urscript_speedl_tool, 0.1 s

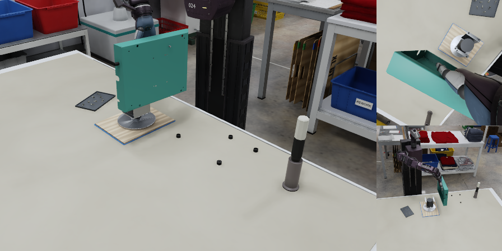R -103 377 1053, 49 37 -79, -21 93 30, 0, tips 54 81 67, 19 37 48, 4 38 46, -11 38 46, -24 39 45. Base. Camera 705, 0 51 86, 100 -1 0

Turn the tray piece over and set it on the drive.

speedl(in_tool([0.000, 0.000, 0.000, 0.00, 0.00, 0.00]), a=5)
rq_move(255)
set_thumb([0.000, 0.000, 0.000])
set_index([0.000, 0.000, 0.000])
set_middle([0.000, 0.000, 0.000])
set_ring([0.000, 0.000, 0.000])
set_little([0.000, 0.000, 0.000])
set_base([0.000, 0.000, 0.00])
